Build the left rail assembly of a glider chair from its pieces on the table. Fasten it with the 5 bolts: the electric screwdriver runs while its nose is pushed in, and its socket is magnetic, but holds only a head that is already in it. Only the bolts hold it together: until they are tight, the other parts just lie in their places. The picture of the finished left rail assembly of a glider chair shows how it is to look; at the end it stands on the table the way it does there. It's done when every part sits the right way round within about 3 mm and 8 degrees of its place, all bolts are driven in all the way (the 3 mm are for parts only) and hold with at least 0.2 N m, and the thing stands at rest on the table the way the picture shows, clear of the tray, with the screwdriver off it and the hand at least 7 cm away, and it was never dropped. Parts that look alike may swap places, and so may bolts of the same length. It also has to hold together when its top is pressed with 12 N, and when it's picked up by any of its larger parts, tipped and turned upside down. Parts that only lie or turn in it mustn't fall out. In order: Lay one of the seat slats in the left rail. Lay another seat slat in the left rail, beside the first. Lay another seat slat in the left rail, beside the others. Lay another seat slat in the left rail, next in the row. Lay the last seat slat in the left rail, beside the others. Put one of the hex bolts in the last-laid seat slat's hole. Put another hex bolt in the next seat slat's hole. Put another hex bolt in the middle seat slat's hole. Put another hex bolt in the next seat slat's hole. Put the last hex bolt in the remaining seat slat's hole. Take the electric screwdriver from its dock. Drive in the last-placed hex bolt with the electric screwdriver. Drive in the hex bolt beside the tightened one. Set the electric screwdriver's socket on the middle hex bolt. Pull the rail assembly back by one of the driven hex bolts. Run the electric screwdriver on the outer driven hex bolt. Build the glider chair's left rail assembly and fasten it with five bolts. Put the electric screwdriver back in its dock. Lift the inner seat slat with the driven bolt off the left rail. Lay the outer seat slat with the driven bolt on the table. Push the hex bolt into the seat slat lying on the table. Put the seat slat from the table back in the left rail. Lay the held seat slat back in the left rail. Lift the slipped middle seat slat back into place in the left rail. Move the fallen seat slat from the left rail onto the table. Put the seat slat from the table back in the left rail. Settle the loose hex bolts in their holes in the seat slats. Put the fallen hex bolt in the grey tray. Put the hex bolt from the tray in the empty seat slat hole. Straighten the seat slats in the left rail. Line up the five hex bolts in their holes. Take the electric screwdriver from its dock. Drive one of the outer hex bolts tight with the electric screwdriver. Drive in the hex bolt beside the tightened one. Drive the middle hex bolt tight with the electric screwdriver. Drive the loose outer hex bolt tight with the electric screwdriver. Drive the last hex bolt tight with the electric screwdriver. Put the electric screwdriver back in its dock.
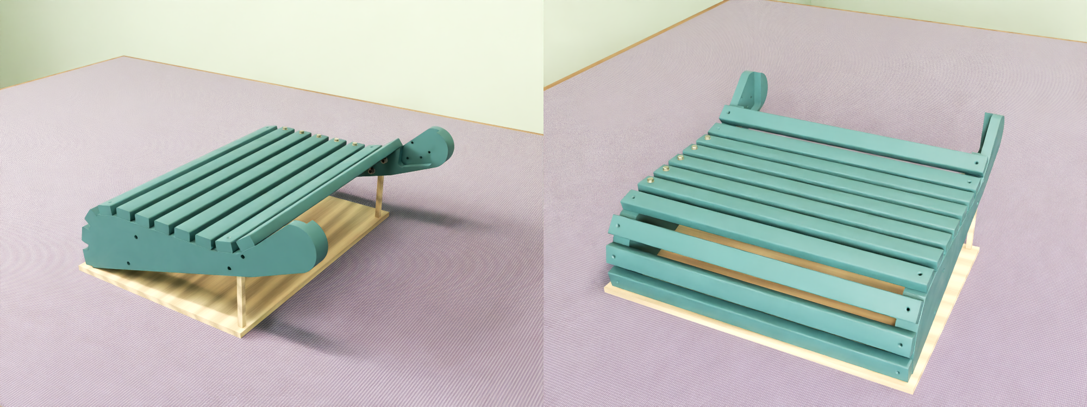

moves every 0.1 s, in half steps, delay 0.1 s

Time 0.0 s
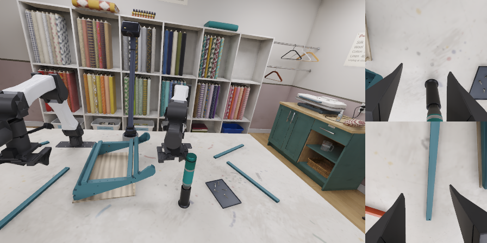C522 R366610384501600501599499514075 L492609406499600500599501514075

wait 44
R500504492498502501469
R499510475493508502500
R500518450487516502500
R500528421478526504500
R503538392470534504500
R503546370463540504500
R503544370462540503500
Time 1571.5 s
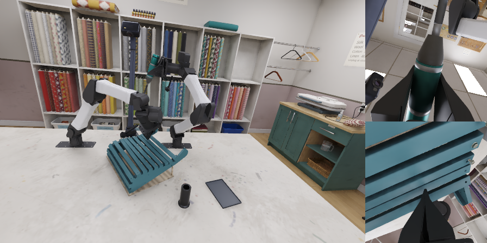C522 R459610457530579553440472575000 L449524491401494484515509402037

R409558461487510550500
R403560461486510554500
R399562460486510556500
R395564459484510560500
R392566458
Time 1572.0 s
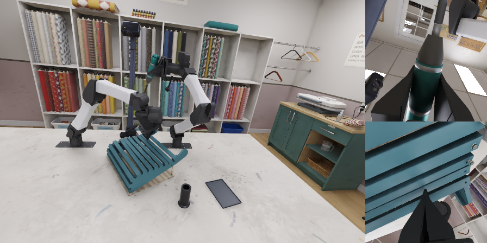C522 R458611457529579553441471575000 L449524491401494484515509402037

R392566458484510562500
hold
hold
hold
hold
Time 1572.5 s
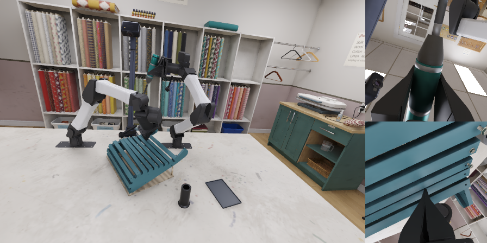C522 R457611456528580552442470576000 L449524491401494484515509402037

hold
hold
hold
hold
hold
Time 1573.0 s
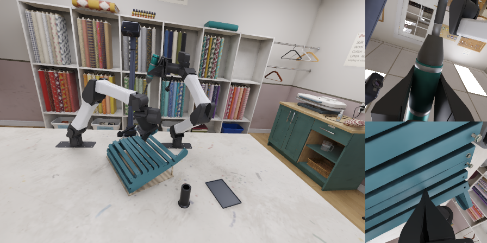C522 R455612455525582552444469577000 L449524491401494484515509402037

hold
hold
hold
hold
hold
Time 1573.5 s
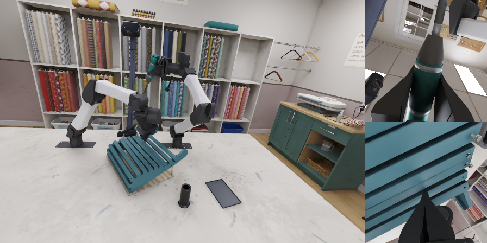C522 R455612455525582552444469577000 L449524491401494484515509402037

hold
hold
hold
hold
hold
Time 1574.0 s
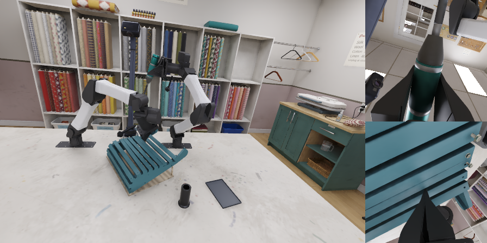C522 R455612455525582552444469577000 L449524491401494484515509402037

hold
hold
hold
hold
hold
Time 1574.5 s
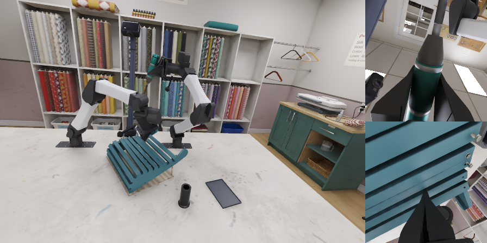C522 R455612455525582552444469577000 L449524491401494484515509402037

hold
hold
hold
hold
hold
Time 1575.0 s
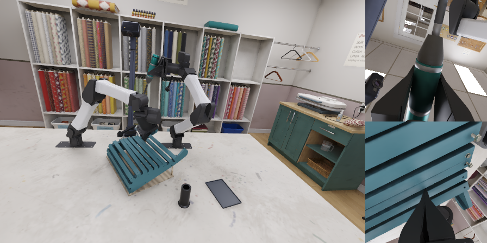C522 R455612455525582552444469577000 L449524491401494484515509402037

hold
hold
hold
hold
hold
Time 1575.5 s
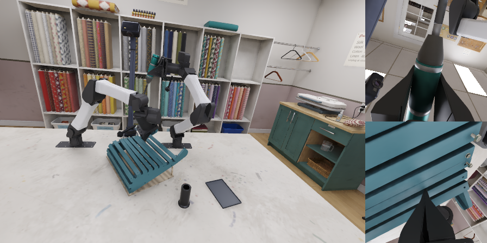C522 R455612455525582552444469577000 L449524491401494484515509402037

hold
hold
hold
hold
hold
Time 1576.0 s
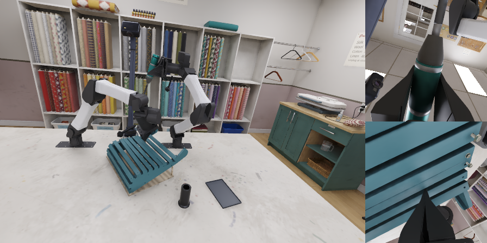C522 R455612455525582552444469577000 L449524491401494484515509402037

hold
hold
hold
hold
hold
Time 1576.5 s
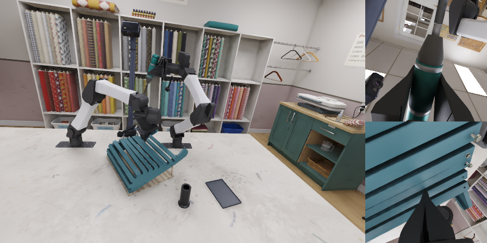C522 R455612455525582552444469577000 L449524491401494484515509402037

hold
hold
hold
hold
hold
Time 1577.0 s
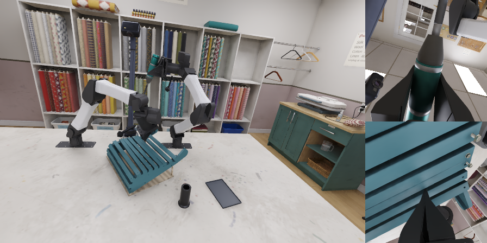C522 R455612455525582552444469577000 L449524491401494484515509402037

hold
hold
hold
hold
hold
